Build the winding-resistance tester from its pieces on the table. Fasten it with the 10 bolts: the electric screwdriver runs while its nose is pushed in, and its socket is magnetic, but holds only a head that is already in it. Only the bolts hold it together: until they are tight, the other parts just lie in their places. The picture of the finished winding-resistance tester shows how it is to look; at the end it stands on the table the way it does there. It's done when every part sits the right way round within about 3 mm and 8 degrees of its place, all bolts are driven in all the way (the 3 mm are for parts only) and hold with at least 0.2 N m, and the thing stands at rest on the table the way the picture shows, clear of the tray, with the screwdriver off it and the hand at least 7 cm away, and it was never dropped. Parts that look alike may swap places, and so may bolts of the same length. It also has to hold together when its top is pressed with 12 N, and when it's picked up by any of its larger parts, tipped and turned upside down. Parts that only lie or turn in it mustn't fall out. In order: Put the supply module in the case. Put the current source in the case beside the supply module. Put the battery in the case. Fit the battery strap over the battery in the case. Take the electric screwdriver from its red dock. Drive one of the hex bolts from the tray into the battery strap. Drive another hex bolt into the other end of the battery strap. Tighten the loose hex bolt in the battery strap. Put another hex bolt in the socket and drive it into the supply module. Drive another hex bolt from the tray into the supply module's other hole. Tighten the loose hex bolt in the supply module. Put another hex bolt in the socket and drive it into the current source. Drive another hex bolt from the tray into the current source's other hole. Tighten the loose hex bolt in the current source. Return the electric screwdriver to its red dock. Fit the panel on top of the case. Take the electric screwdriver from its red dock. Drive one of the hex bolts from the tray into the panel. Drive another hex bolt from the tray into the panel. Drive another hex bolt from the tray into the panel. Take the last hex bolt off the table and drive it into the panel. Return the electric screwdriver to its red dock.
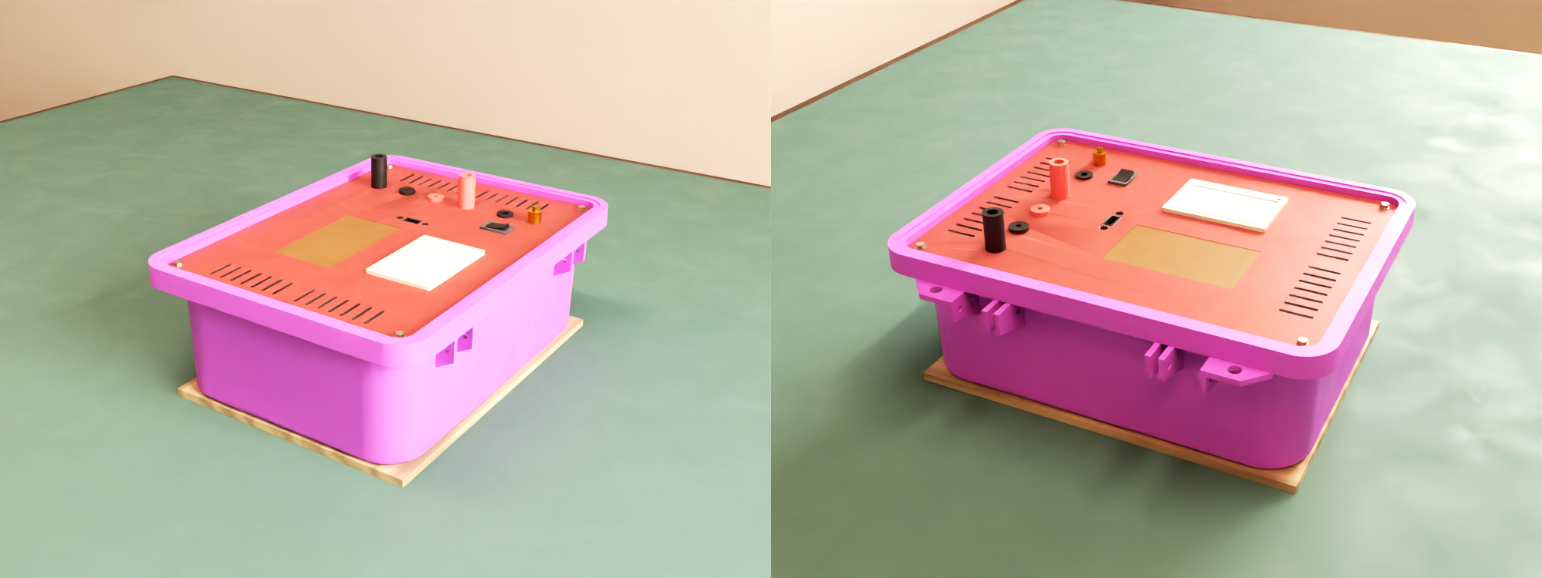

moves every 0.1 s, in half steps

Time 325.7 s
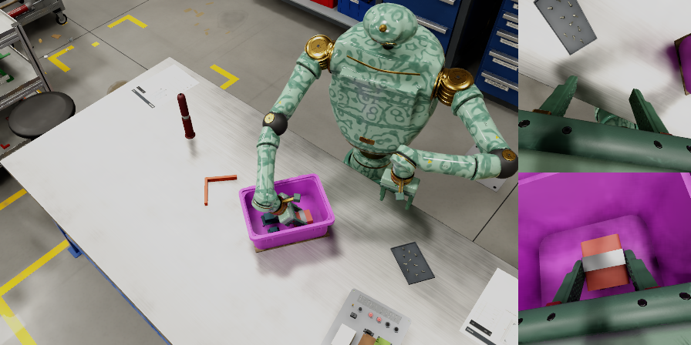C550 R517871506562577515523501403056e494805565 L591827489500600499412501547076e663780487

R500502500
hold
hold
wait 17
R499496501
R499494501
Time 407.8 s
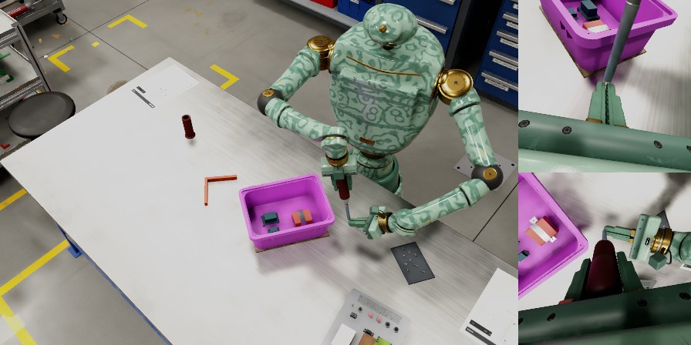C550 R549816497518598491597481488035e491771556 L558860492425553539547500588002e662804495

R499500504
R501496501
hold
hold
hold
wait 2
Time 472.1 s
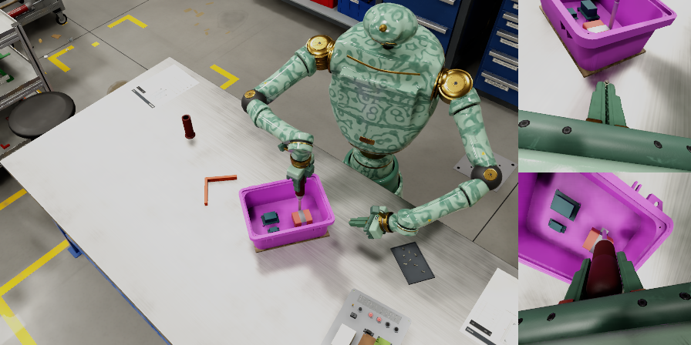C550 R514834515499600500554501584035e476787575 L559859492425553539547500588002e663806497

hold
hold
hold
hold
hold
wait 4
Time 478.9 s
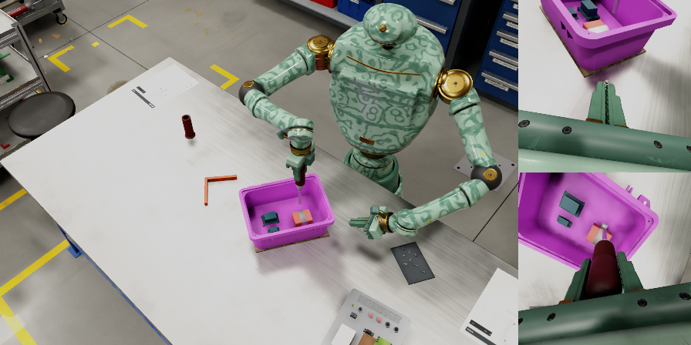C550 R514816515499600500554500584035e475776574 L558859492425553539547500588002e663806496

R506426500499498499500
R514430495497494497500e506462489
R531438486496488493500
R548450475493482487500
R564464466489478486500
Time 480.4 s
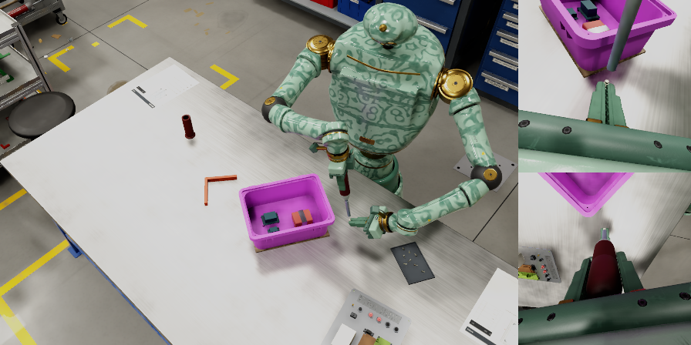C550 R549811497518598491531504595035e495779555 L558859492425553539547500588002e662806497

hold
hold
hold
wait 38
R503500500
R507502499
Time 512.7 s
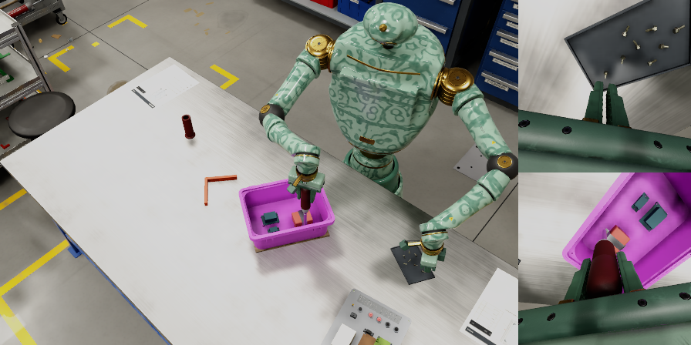C550 R518828496500600499408501539035e492792561 L619872451511599496536500593007e667787490

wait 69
R500498503
R501500507
R501502510
R501502510
R501504504
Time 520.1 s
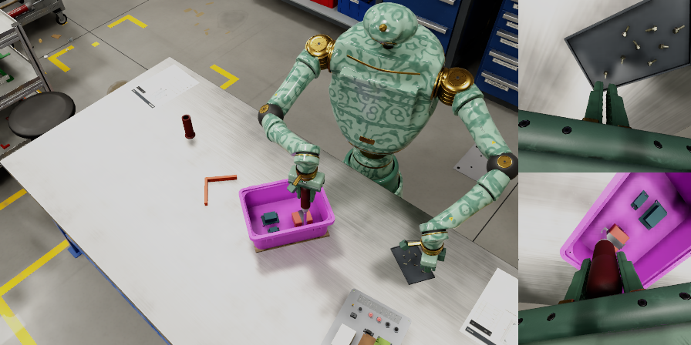C550 R518829498500600499408501539035e491793562 L619872451511599496536500593007e667787490

R501504501
R501504501
hold
R500500503
R500500503
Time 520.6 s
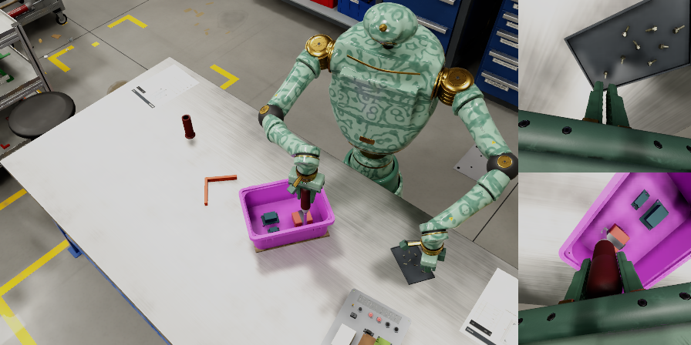C550 R518831498500600499408501539035e491794562 L619872451511599496536500593007e667787490

R501500501
R501500501
hold
R500498503
R500498503
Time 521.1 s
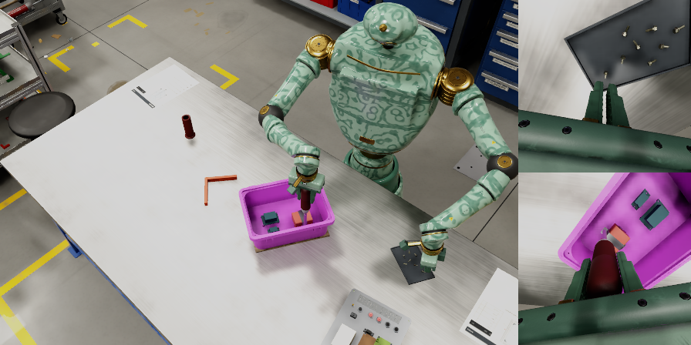C550 R518832498500600499408501539035e491794563 L619872451511599496536500593007e667787490

R501500501
hold
hold
R499500501
hold
R499502501
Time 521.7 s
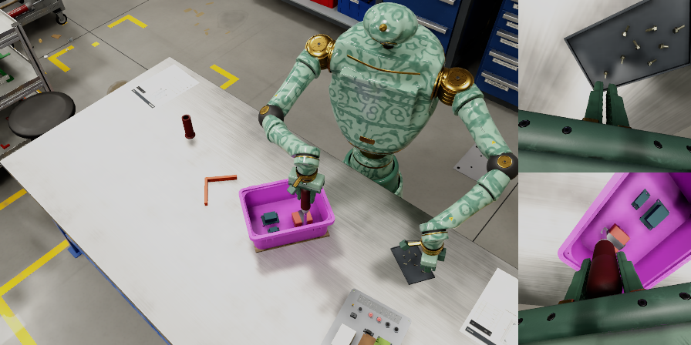C550 R518832498500600499408501539035e491794563 L619872451511599496536500593007e667787490

R500496500
hold
hold
hold
hold
hold
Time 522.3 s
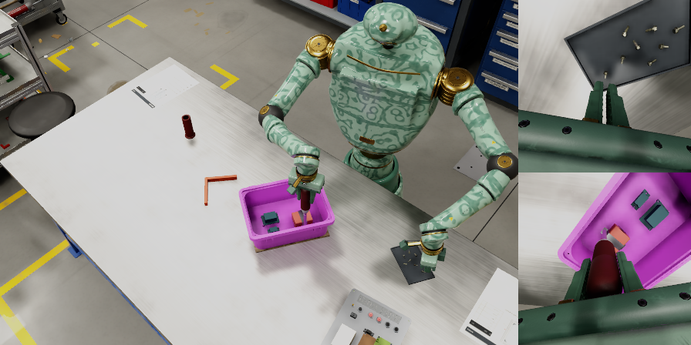C550 R518832498500600499408501539035e491794563 L619872451511599496536500593007e667787490

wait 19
R501494501
R501488499
R500482494
R502482493
R502484493
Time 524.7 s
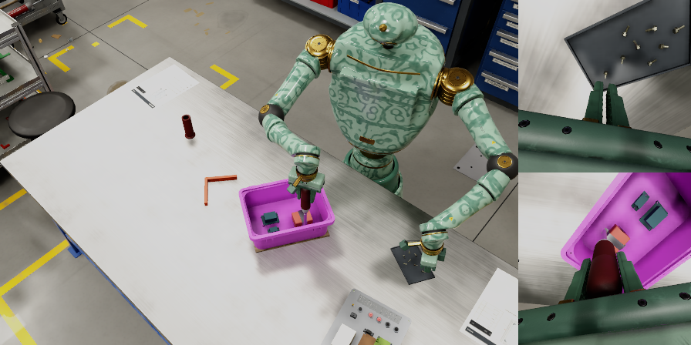C550 R518829497500600499408501539035e491792561 L619872451511599496536500593007e667787490

R500488494
hold
R501494501
hold
hold
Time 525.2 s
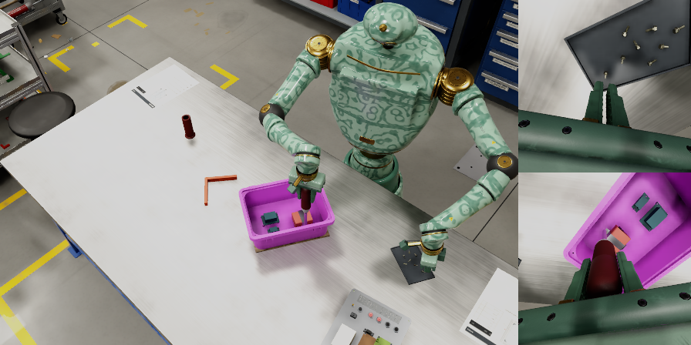C550 R518828496500600499408501539035e492791561 L619872451511599496536500593007e667787490

hold
hold
hold
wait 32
R500498503
R500502506
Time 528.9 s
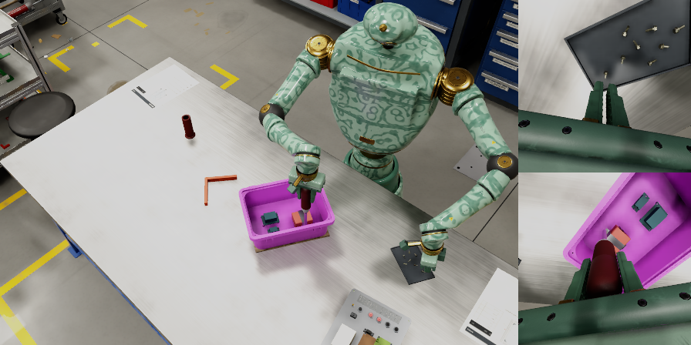C550 R518828496500600499408501539035e492791561 L619872451511599496536500593007e667787490

R500504508
R501504510
R500504508
R501506504
R503506503
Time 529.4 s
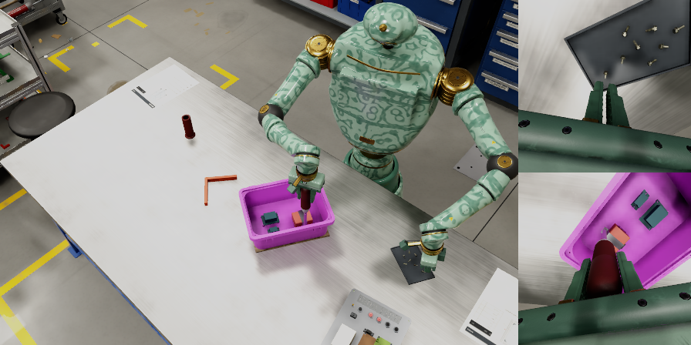C550 R518830498500600499408501539035e491793562 L619872451511599496536500593007e667787490

R503504503
R500500503
R500498503
R501500501
R501500501
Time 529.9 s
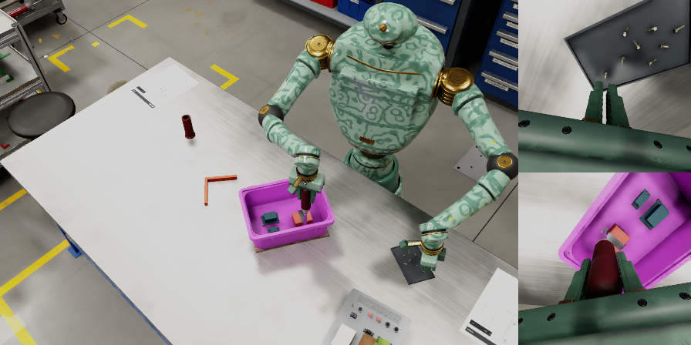C550 R518831498500600499408500539035e491794563 L619872451511599496536500593007e667787490

hold
R500498503
hold
R501498501
R500498500
R500500500
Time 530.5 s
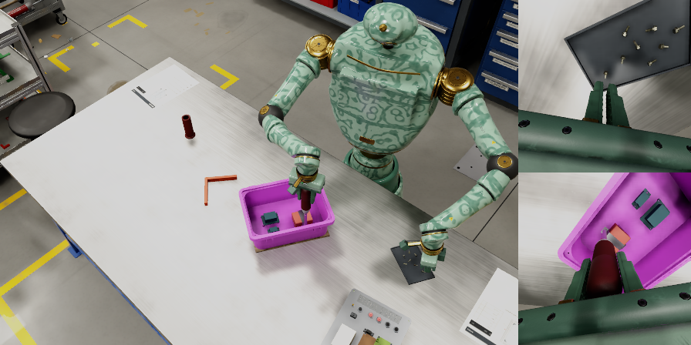C550 R518832498500600499408500539035e491794563 L619872451511599496536500593007e667787490

R499500501
R499500501
hold
R499498501
R500500503
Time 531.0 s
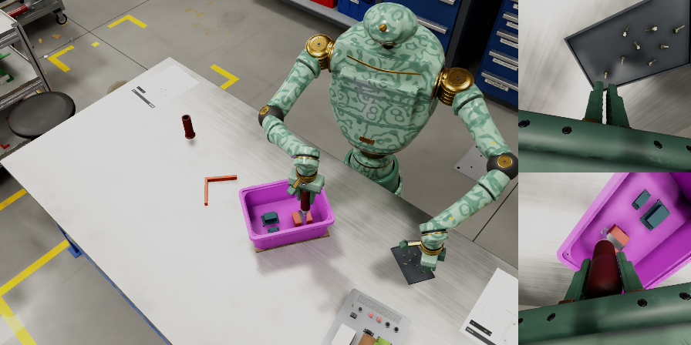C550 R518833498500600499408501539035e491795563 L619872451511599496536500593007e667787490

R501500501
R501502501
R501502501
R501496501
hold
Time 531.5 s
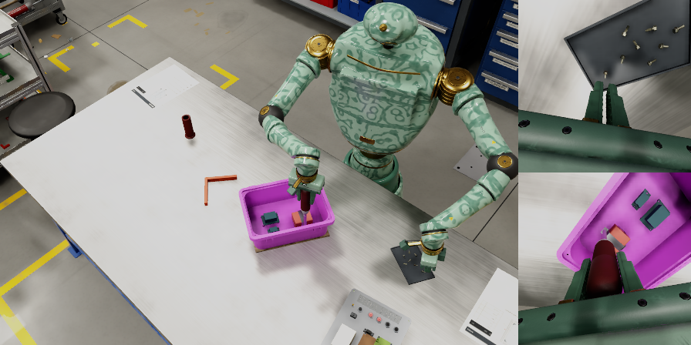C550 R518833498500600499408500539035e491795563 L619872451511599496536500593007e667787490

hold
hold
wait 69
R499498501501500499500
L501502501
R500500500 L500508500
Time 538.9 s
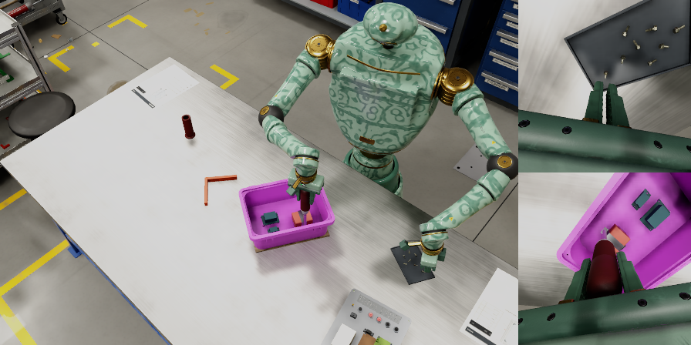C550 R518833498501600499408501539035e491795563 L619872451511599496536500593007e667787490

R504500499 L500514500
R506500500 L500518500
R506500503 L500518500
R503500506 L499516501
R500500506 L499514501
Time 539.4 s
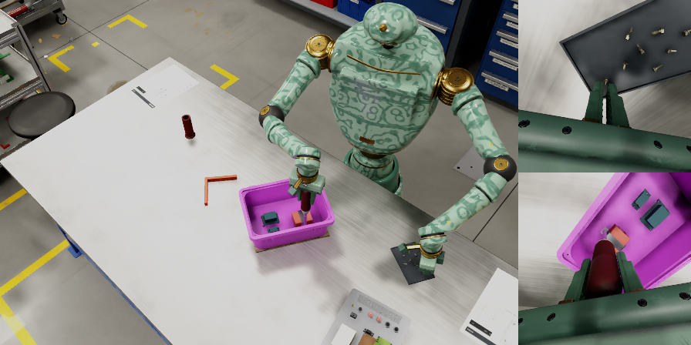C550 R518833498499600499408500539035e491795563 L619877451511599496536500593007e665789490

R497500506 L500508503
R497500503 L501504501
R497500500
R500500497
R503500497 L501504501500500500493
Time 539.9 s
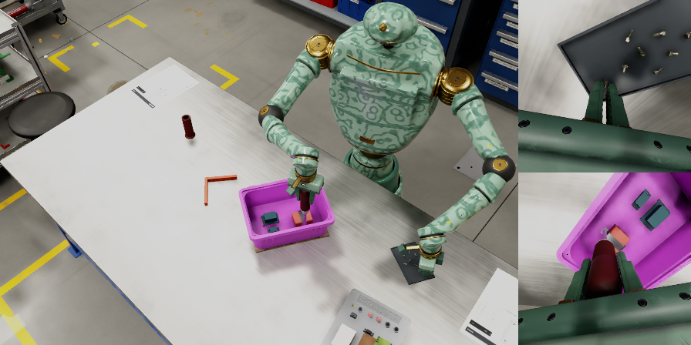C550 R518833498501600499408501539035e491795563 L619878451510599496536500593007e665790490

R504500499
R504500501 L503500500
R504500504 L503492500
L497476503501500501500
R500500503 L487456510504502507500
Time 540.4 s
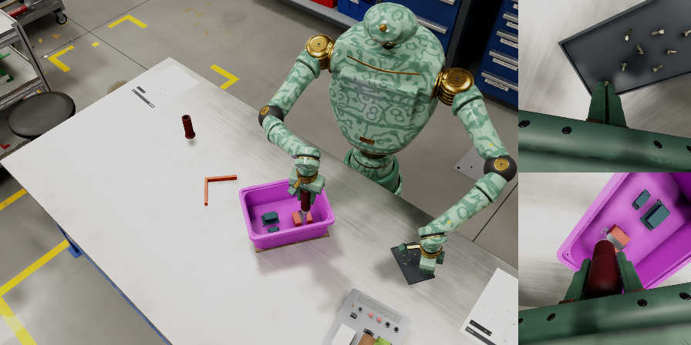C550 R518833498499600499408500539035e491795563 L619876451510599496536500593002e666789490

L473446521508502514500
R499504501 L453448535512502524500
L433458548516504531500
R500506503 L416474559521504539500
R501506501 L404486565522504543500
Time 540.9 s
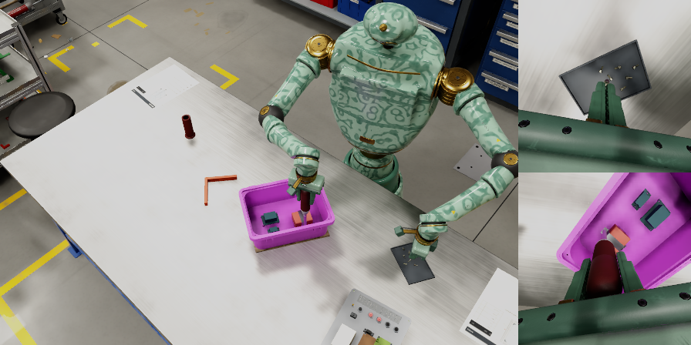C550 R518833498500600499408501539035e491795563 L605864461486599508539498592002e671786491

L401492565522506546500
R501504501 L403494566522506546500
L404494568520504547500
R500506503 L404494568520504547500
L403492566520504547500
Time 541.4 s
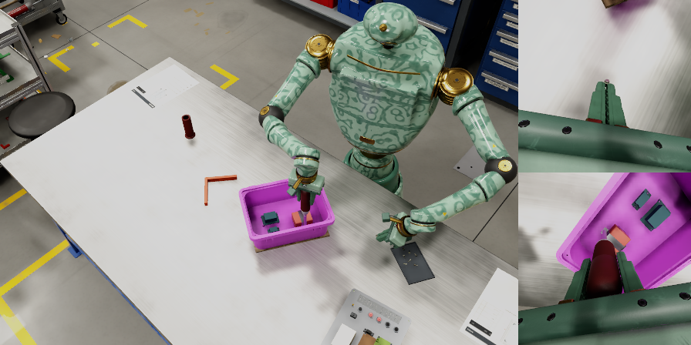C550 R518834498500600499408501539035e491795563 L579862479449582527544497590002e668796493

R501506501 L407490562519502546500
L418488554518502541500
L436490543514502534500e479540515
L454492530510500524500
R501506501 L473496518505500514500
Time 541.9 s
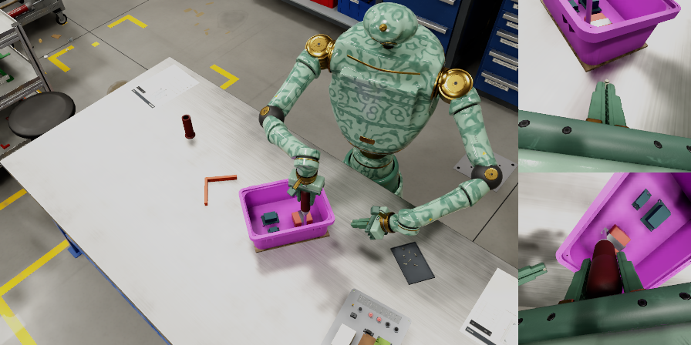C550 R518834498500600499408500539035e491796563 L559860491427556539547500588002e663807497

L490498510
L497500503
L500500500
hold
hold
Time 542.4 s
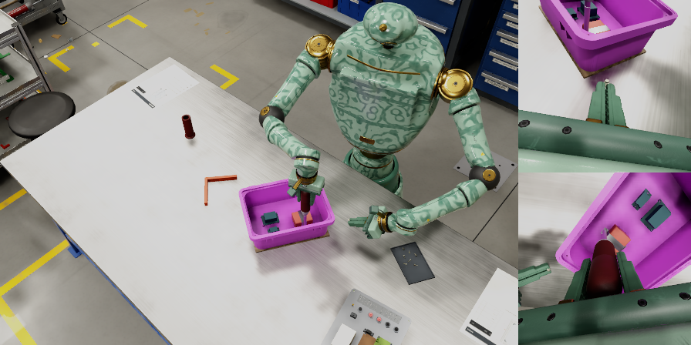C550 R518834498500600499408500539035e491796563 L558860493425554539547500588002e662808498

R501506501
hold
hold
hold
hold
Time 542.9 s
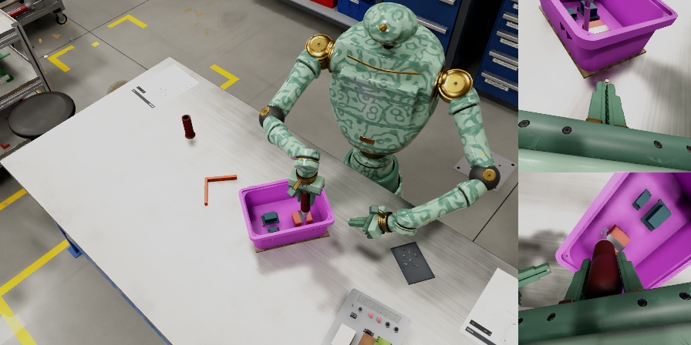C550 R518834498500600499408500539035e491796563 L558860493425554539547500588002e662808498

R501506501
hold
hold
hold
hold
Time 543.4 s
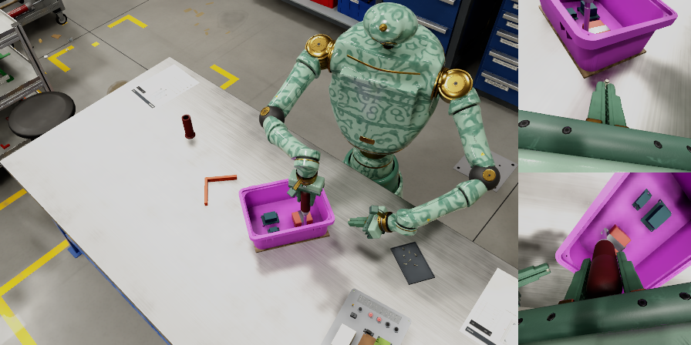C550 R518835498500600499408500538035e491796563 L558860493425554539547500588002e662808498

hold
hold
hold
hold
hold
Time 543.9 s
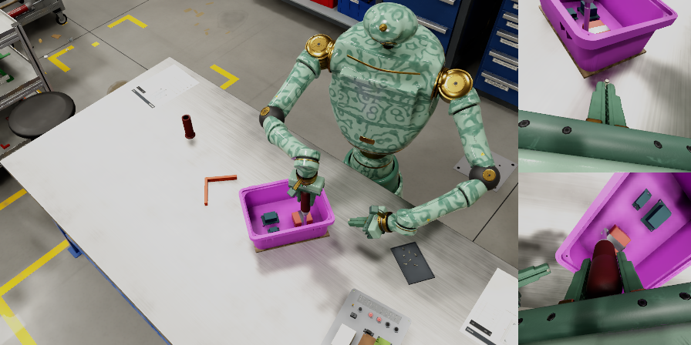C550 R518835498500600499408500539035e491796563 L558860493425554539547500588002e662808498

hold
hold
hold
hold
hold
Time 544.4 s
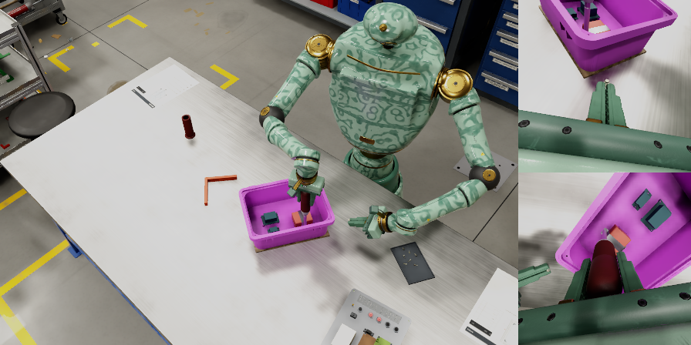C550 R518835498500600499408500539035e491796563 L558860493425554539547500588002e662808498

hold
hold
hold
hold
hold
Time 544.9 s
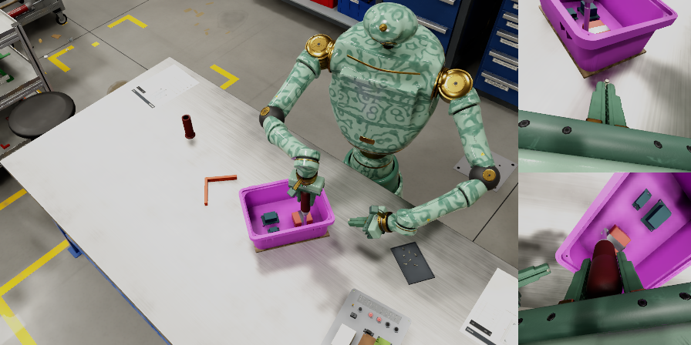C550 R518835498500600499408500539035e491796563 L558860493425554539547500588002e662808498

hold
hold
hold
hold
hold
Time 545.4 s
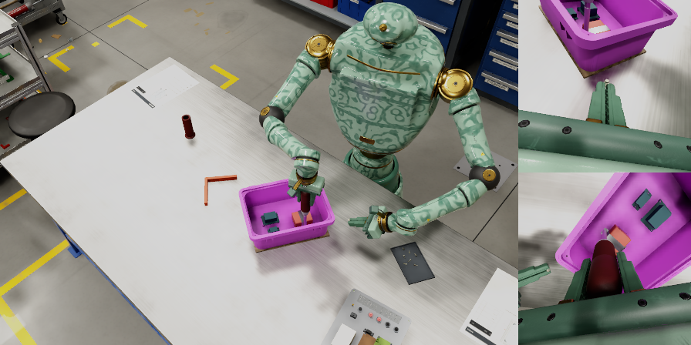C550 R518835498500600499408500539035e491796563 L558860493425554539547500588002e662808498

hold
hold
hold
hold
hold
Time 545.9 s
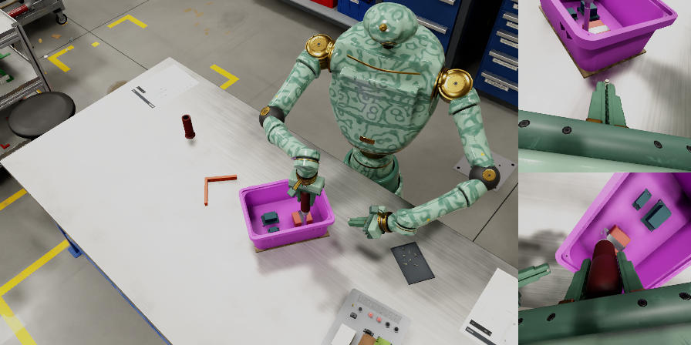C550 R518835498500600499408500539035e491796563 L558860493425554539547500588002e662808498

hold
hold
hold
hold
hold
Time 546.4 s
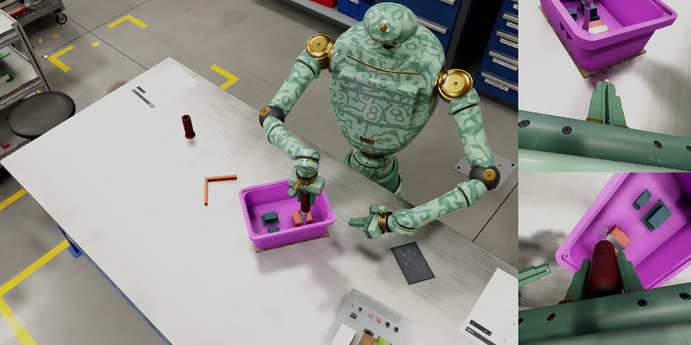C550 R518835498500600499408500539035e491796563 L558860493425554539547500588002e662808498

hold
hold
hold
hold
hold
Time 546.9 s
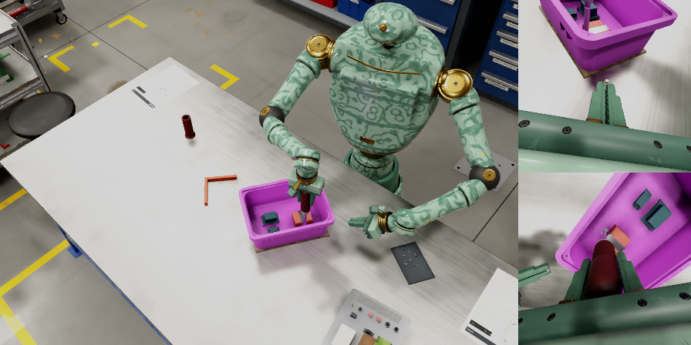C550 R518835498500600499408500539035e491796563 L558860493425554539547500588002e662808498

hold
hold
hold
hold
hold
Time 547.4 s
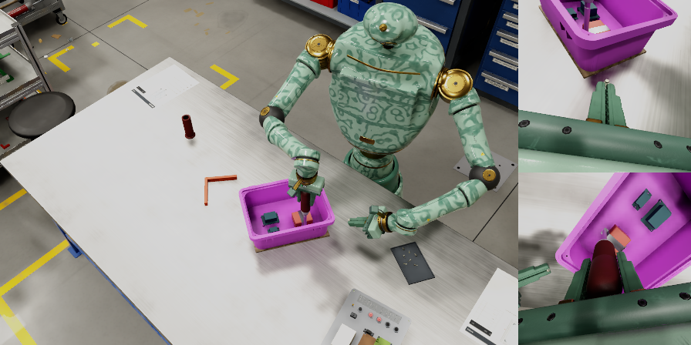C550 R518835498500600499408500539035e491796563 L558860493425554539547500588002e662808498

hold
hold
hold
hold
hold
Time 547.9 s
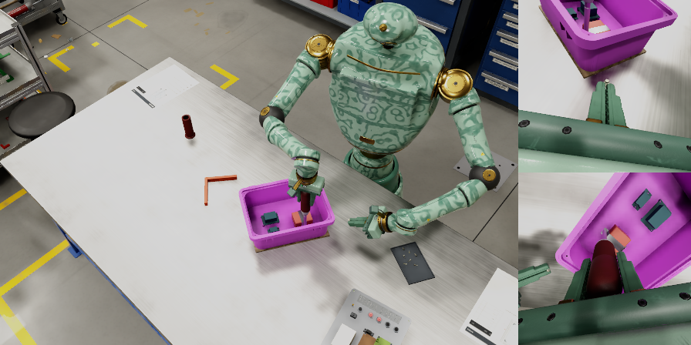C550 R518835498500600499408500539035e491796563 L558860493425554539547500588002e662808498

hold
hold
hold
hold
hold
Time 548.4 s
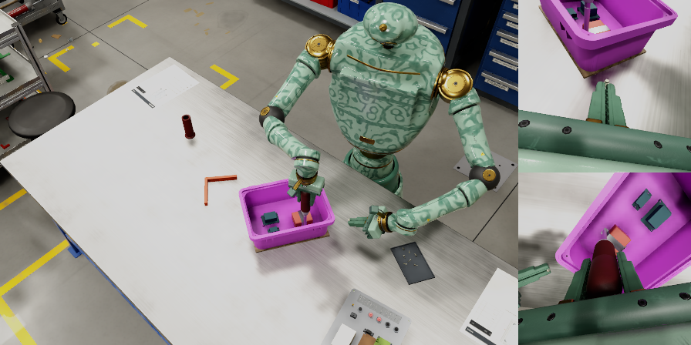C550 R518835498500600499408500539035e491796563 L558860493425554539547500588002e662808498

hold
hold
hold
hold
hold
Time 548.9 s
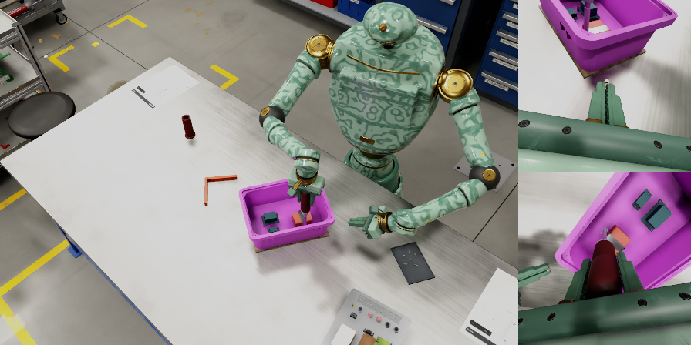C550 R518835498500600499408500539035e491796563 L558860493425554539547500588002e662808498

hold
hold
hold
hold
hold
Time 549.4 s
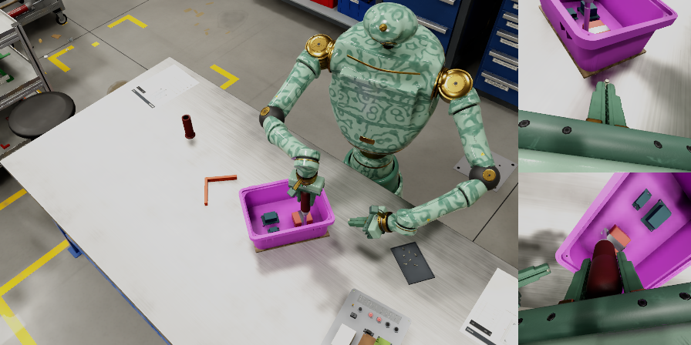C550 R518835498500600499408500539035e491796563 L558860493425554539547500588002e662808498

hold
hold
hold
hold
hold
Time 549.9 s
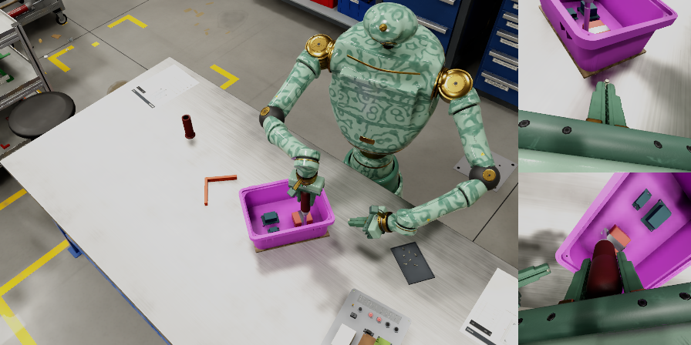C550 R518835498500600499408500539035e491796563 L558860493425554539547500588002e662808498

hold
hold
hold
hold
hold
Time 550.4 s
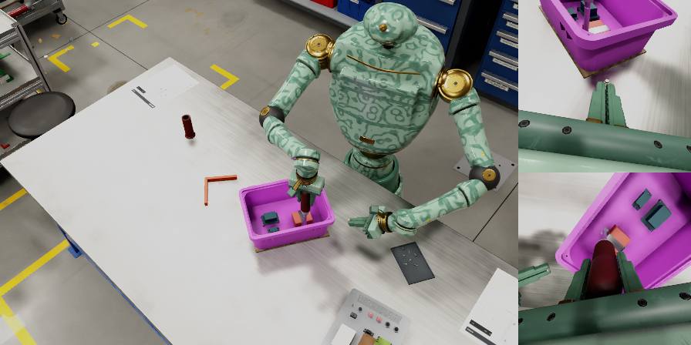C550 R518835498500600499408500539035e491796563 L558860493425554539547500588002e662808498

hold
hold
hold
hold
hold
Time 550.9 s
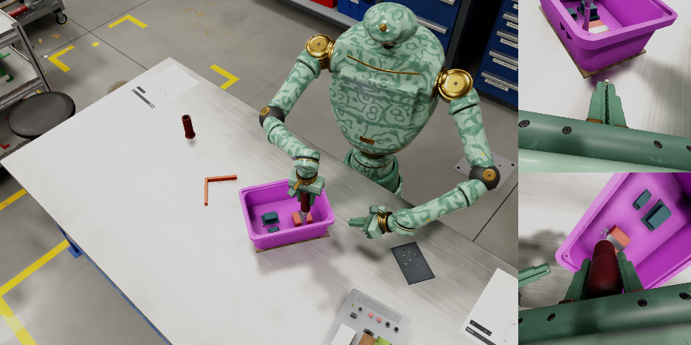C550 R518835498500600499408500539035e491796563 L558860493425554539547500588002e662808498

hold
hold
hold
hold
hold
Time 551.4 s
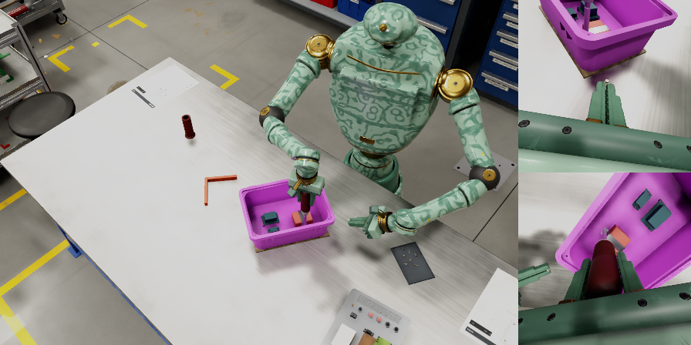C550 R518835498500600499408500539035e491796563 L558860493425554539547500588002e662808498

hold
hold
hold
hold
hold
